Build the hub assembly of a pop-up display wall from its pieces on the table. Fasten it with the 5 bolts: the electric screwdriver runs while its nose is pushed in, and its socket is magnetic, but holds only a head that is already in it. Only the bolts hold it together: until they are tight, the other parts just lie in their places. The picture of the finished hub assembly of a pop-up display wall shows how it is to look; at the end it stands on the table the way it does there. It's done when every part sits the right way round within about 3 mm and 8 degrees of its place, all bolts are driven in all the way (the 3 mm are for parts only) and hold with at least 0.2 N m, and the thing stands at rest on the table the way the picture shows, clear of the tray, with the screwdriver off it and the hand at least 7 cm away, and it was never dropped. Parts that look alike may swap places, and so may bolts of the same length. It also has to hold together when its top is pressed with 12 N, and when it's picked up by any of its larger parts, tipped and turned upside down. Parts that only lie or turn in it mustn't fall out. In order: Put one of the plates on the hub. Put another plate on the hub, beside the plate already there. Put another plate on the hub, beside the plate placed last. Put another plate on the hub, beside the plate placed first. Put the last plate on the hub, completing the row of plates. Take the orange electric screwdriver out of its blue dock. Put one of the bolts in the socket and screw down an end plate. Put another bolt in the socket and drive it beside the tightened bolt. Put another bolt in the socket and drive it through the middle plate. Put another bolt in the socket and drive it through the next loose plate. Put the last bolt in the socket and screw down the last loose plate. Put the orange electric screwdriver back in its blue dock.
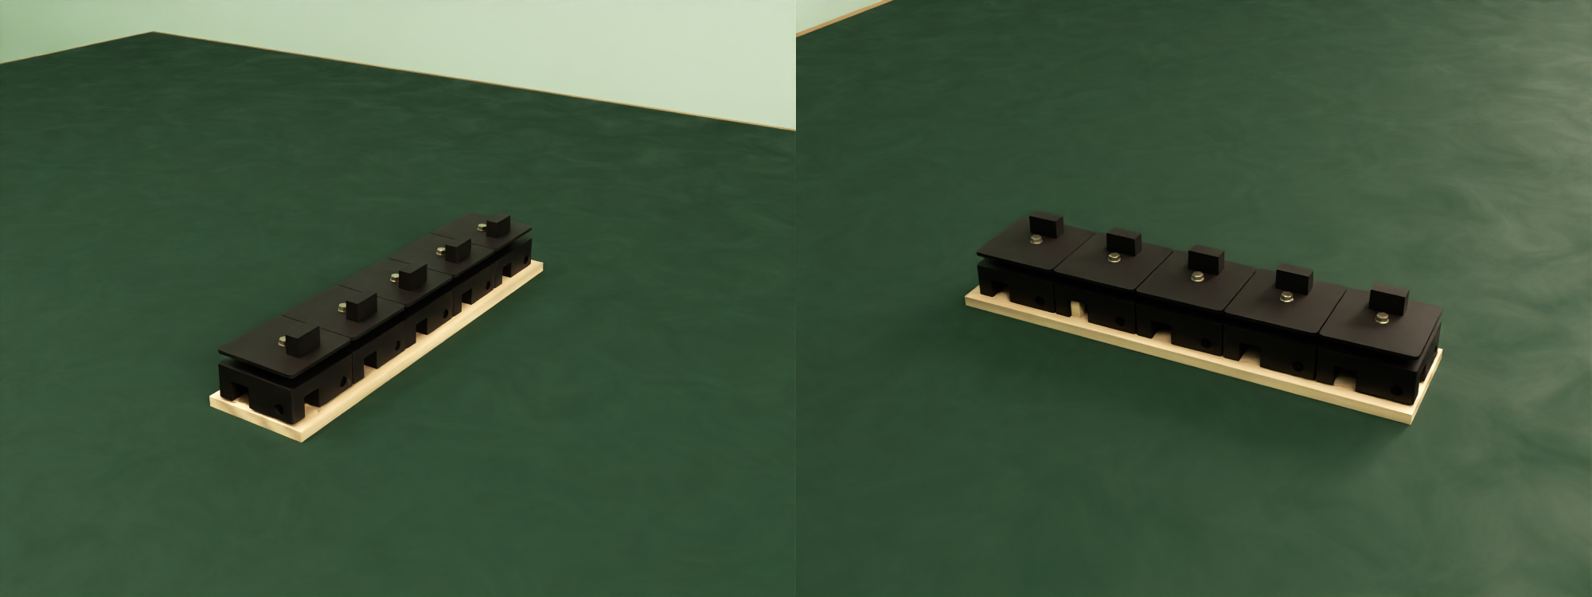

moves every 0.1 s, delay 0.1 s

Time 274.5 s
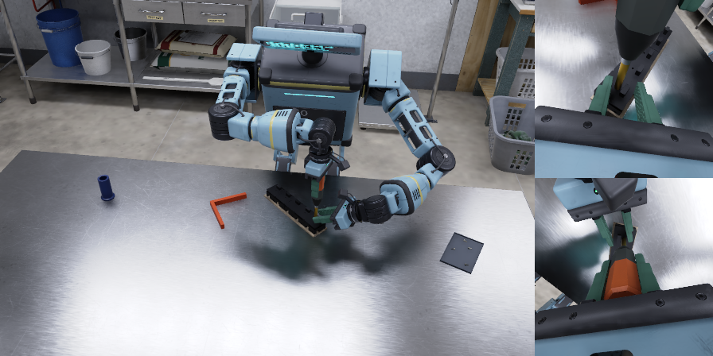C538 R537748545500600499454499411033e465700573 L538774546423550540547500589033e637743575

hold
hold
R501504500
hold
hold
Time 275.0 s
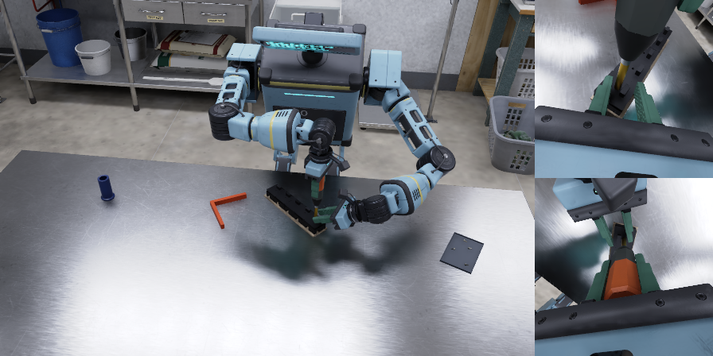C538 R537748545500600499454499411033e466700573 L538774546423550540547500589033e637743575

R500503500
hold
hold
R500503499
hold
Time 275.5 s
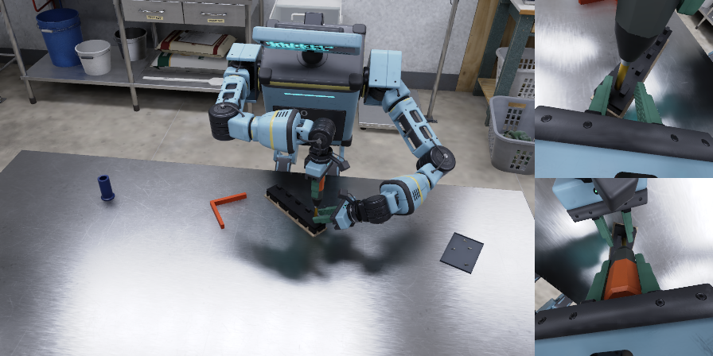C538 R537748545500600498454499411033e465700573 L538774546423550540547500589033e637743575

hold
R500503500
hold
L499501500
hold
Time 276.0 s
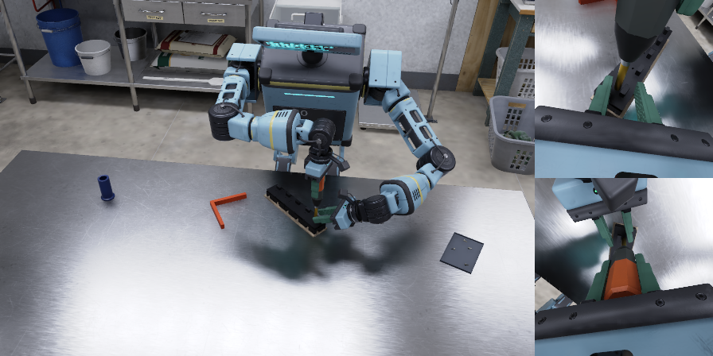C538 R537748545500600499454499411033e465701573 L538774546423550540547500589033e637743575

hold
hold
L500501499
R501503499
hold
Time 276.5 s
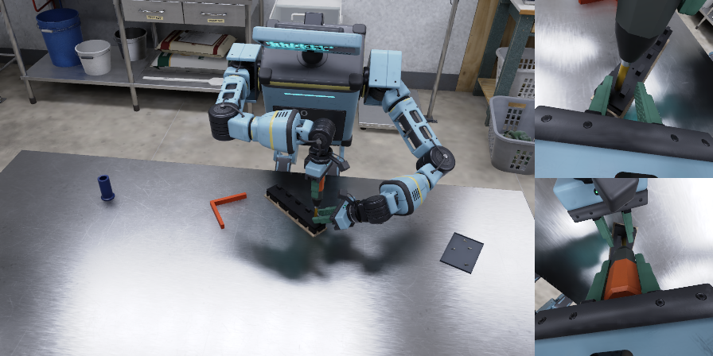C538 R537748545500600499454499411033e466701573 L538775546423550540547500589033e637743575

R500504499 L500501501
hold
L500501500
R500503500
R501503500 L500501499
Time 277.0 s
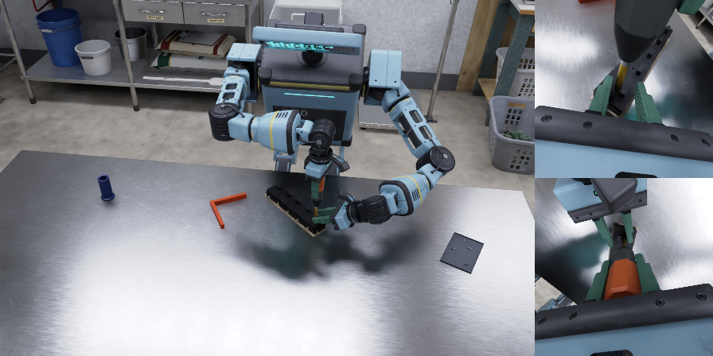C538 R537749544500600499454499411033e465701573 L538775546423550540547500589033e637743576

hold
R500504500
R500502500
R500500500
R500500499
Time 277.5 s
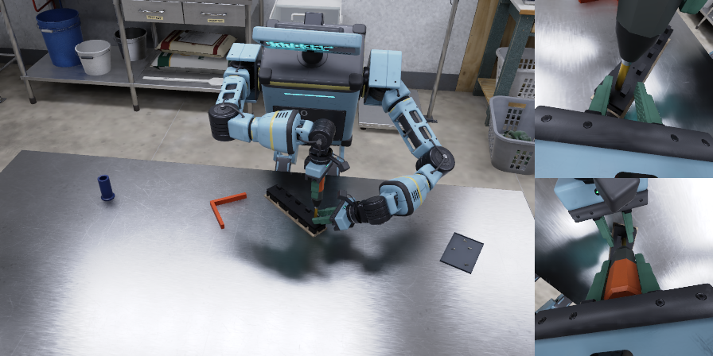C538 R537749545500600499454499411033e465701573 L538775546423550540547500589033e637743575

hold
R500501500
R500501500
hold
hold
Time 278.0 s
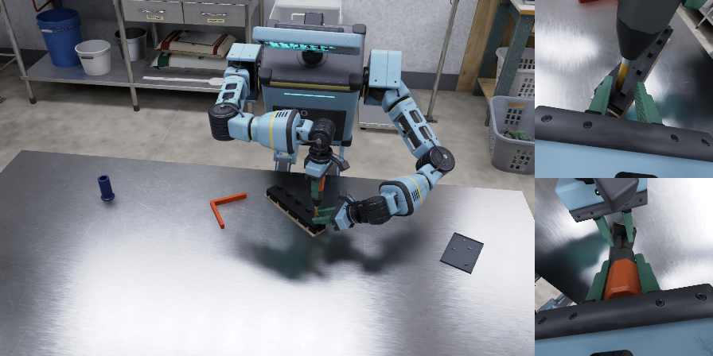C538 R537748545500600499454499411033e465701573 L538775546423550540547500589033e637743575

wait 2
L500501500
L500502500
L500502500
L499502500
hold
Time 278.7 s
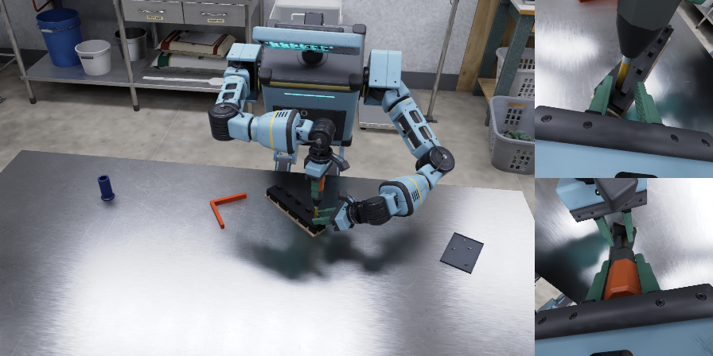C538 R537748545500600499454499411033e465701573 L538776546423550540547500588033e636743576

L500502500
hold
R500499500 L500500500
hold
hold
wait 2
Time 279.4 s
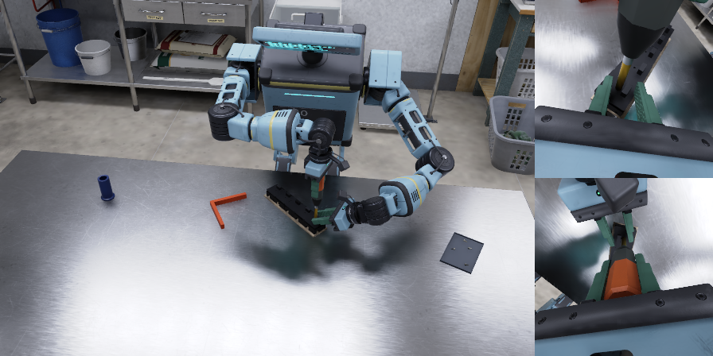C538 R537748545500600499454499411033e465701573 L538776546423550540547500589033e636743576

hold
R500499500 L501500500
R500498500 L501501500
R500496500
R500494500
R500491500
R500491500
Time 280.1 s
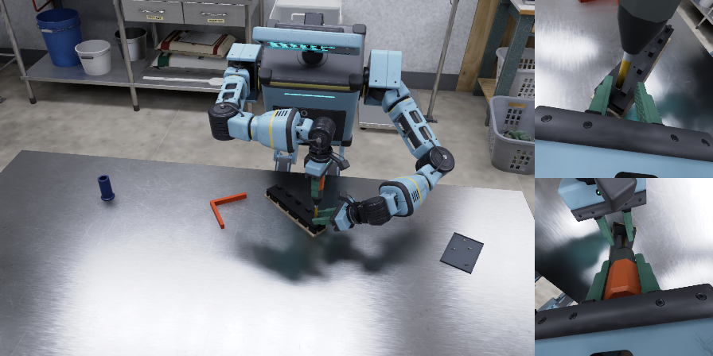C538 R537746545500600499454499411033e465700573 L538776546423550540547500589033e636743576

R500492500
R501491500
R501490500 L500500500
R500490500 L500497500
R499492500 L500495500
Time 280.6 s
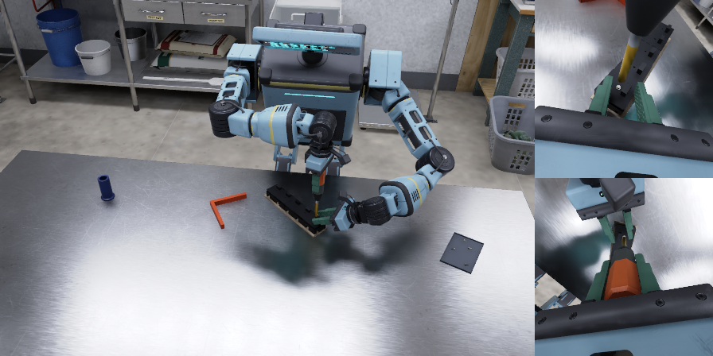C538 R537742545500600499454499411033e466698573 L538776546423550540547500589033e636743576

hold
R500498500
hold
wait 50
R500499501500501500500 L501498500
R499497501500504500500 L505495498
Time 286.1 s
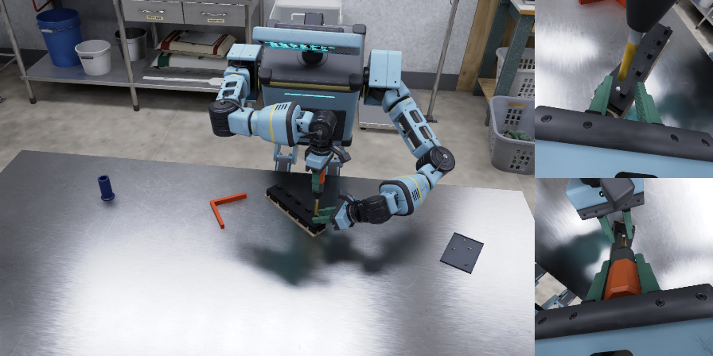C538 R537741544500600499454499411033e466697573 L538774546423550540547500589033e637743575

R499495502500509500500 L510490494
R498491504500517500500 L517482489
R496489507500524500500 L526478486501499499480
R495486508500530500500e494490502 L538482488505496497500
R495484508500533500500 L546488491508494495500
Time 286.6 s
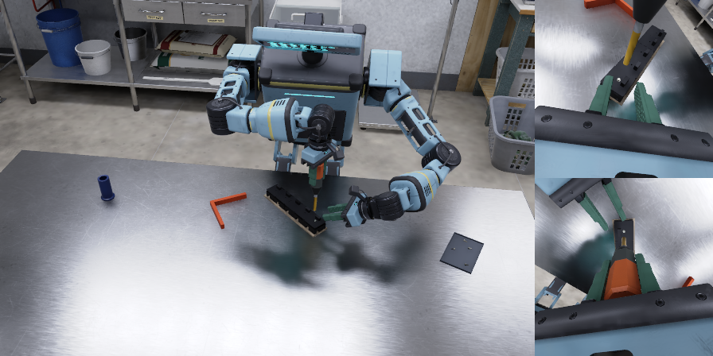C538 R536737547500600499429499429033e465696573 L548766541423551540545498589025e640739575

R495483508500534500500 L551494491510493493500
R495486509500533500500 L552500491511493492500
R496485507500529500500e496488502 L553499490511493493500
R497487506500525500500 L553500491510493492500
R498490504500520500500 L552501491508493491500
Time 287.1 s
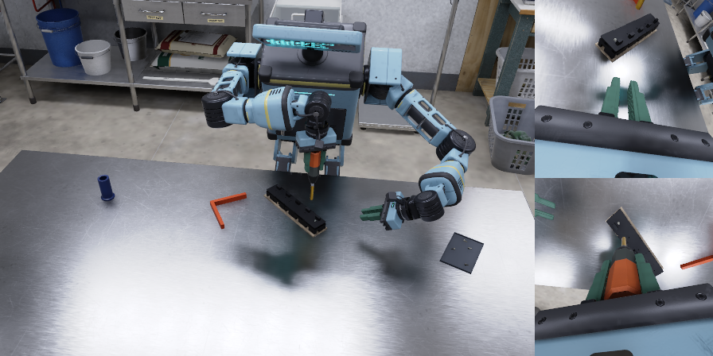C538 R533729551499600498402499481033e462690574 L576764536425553539531476592013e652731581

R498493503500515500500 L552503492506493489500
R499495502500510500500 L552504492503494487500
R500497501500505500500 L552504493501495486500
R500498501500502500500 L552504493498495484500
L553504492496496482500
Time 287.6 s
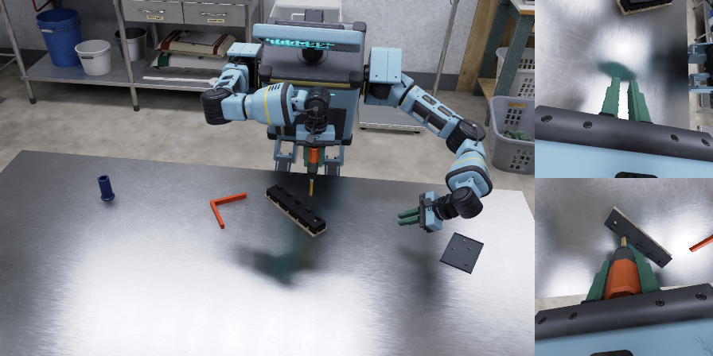C538 R533727552499600499400499503033e461688575 L607766531436569533511465593013e662722587

L556504490493497480500
L558505489491497479500
L558505489489498477500
L557506490488499476500
L555507490488500476500
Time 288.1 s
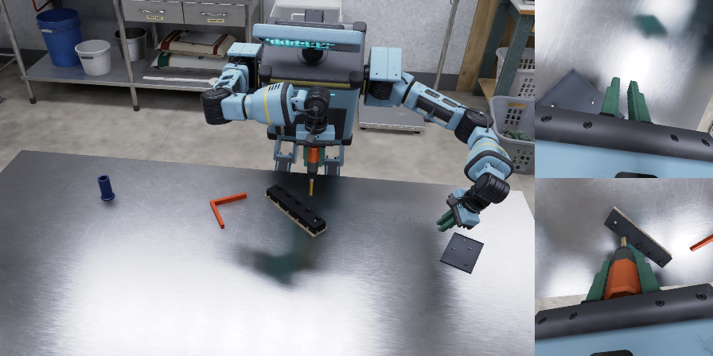C538 R533727552499600499400499503033e461688575 L635768526463591519495478597013e667716591

L552510491488500477500
L544516491490500480500
L533521492492499485500
L520523494495500491500e503501503
Re500498500 L510521497497500495500
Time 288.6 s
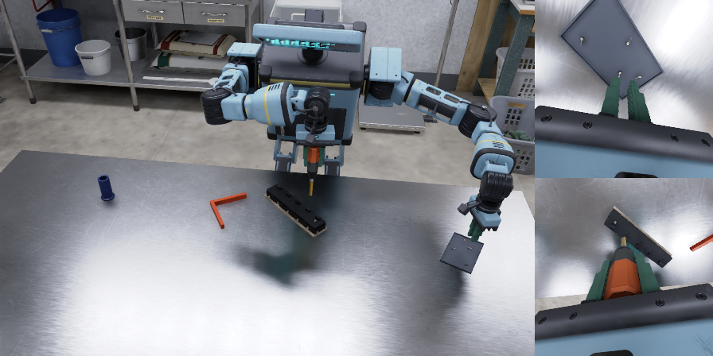C538 R533727552499600499400499503033e461688575 L659776522497600501490499600013e671714596

L503514499
L500507500
hold
L500502500
hold
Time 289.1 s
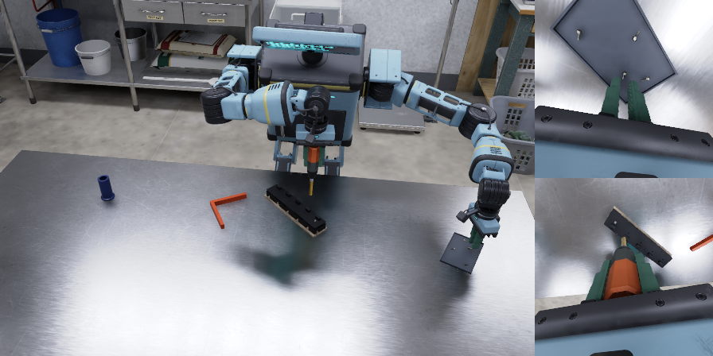C538 R533727552499600499400499503033e461688575 L660782521500600500490500600013e671715596

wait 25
L500501500
L500502499
L501504499
L501505499
L500506500
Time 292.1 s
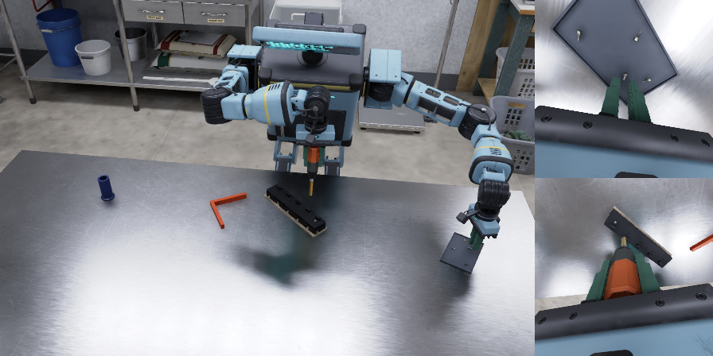C538 R533727552499600499400499503033e461688575 L661784521500600500490500600013e671716596

L500506500
L500504500
L499502500
L499501500
L500502500
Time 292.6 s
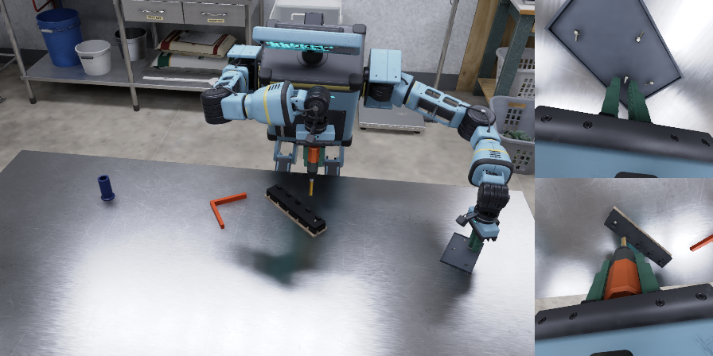C538 R533727552499600499400499503033e461688575 L661786521500600500490500600013e670716596

L500502500
L500500500
hold
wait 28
L500500500500500500487
hold
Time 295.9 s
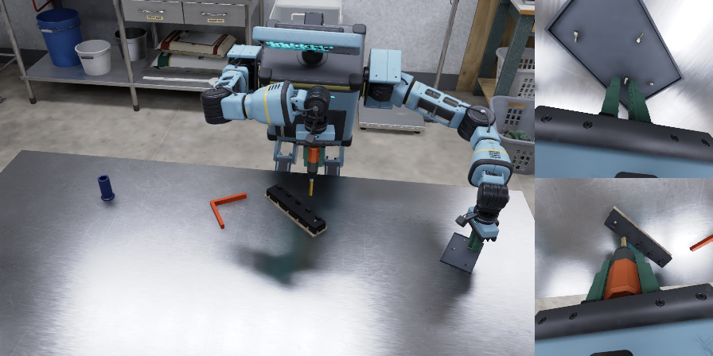C538 R533727552499600499400499503033e461688575 L660786521500600500490500600013e670716596

hold
hold
L500499500
L500493500
L499485501
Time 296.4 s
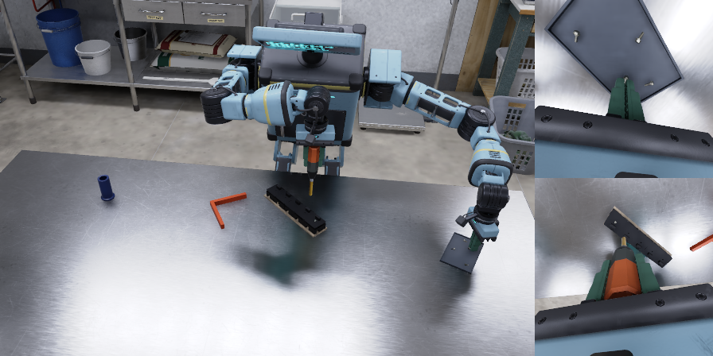C538 R533727552499600499400499503033e461688575 L660786521500600500490500600002e670716596

L495474503
L487466504500502500500
L472466508501504501500
L457474511501505502500
L449485512501506502500
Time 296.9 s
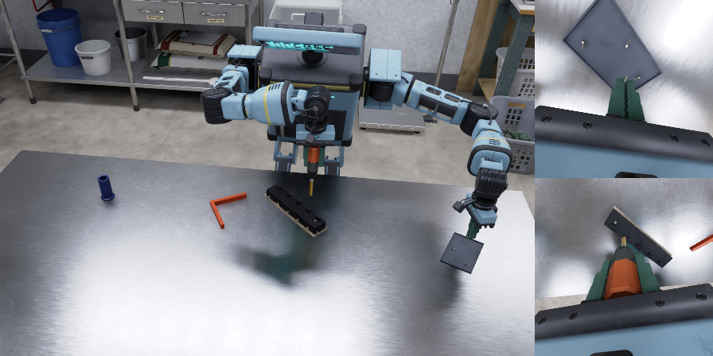C538 R533727552499600499400499503033e461688575 L654772523500600500493500600002e672712597

L447495513501506502500
L446500515500506503500e496502494
L446502518500505505500
L446501517501505508500
L447501516502505511500
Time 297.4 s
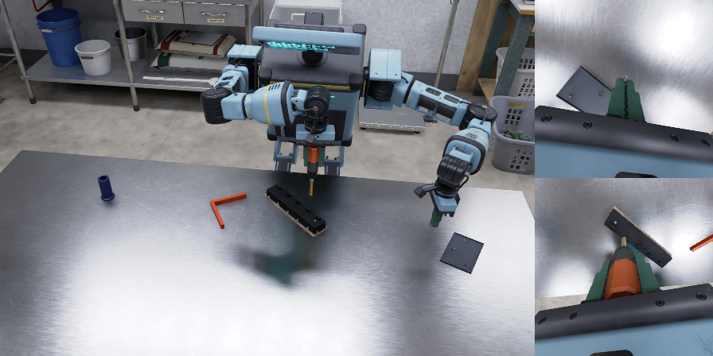C538 R533727552499600499400499503033e461687575 L625768531495600500504500600002e670713595

L446500516502504515500
L444499516502503518500e497506496
L443499517502503522500
L443498516502502525500
L442496515503501529500
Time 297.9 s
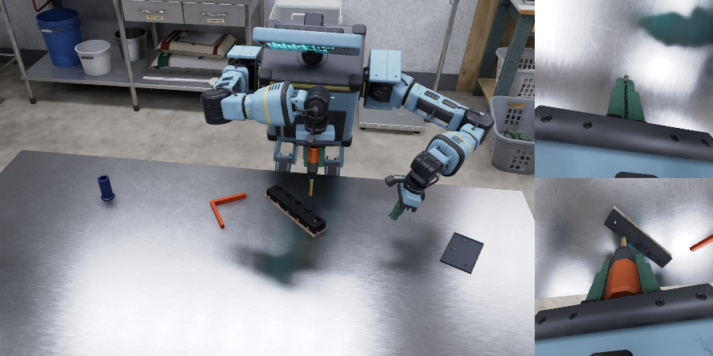C538 R533727552499600499400499503033e461688575 L595768539467594505512499599002e667718592

L442494515504501532500
L442494514504500534500
L442494513504500534500e491526502
L444494514504500532500
L448493513503499529500
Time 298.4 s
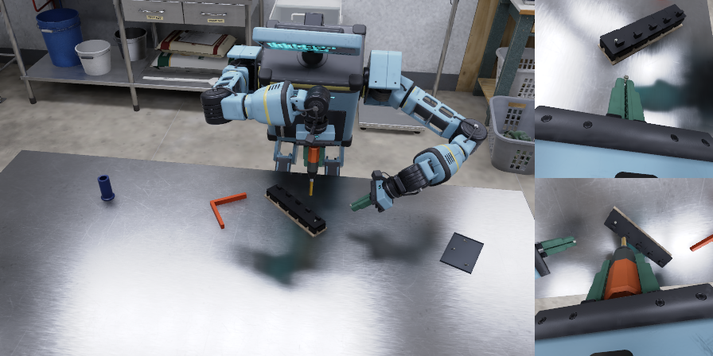C538 R533727552499600499400499503033e461688575 L563765548421560511514499599002e664729592

L453494512503499523500
L459496510502500517500
L465498507501500511500
L472500505
L481501503500500502500
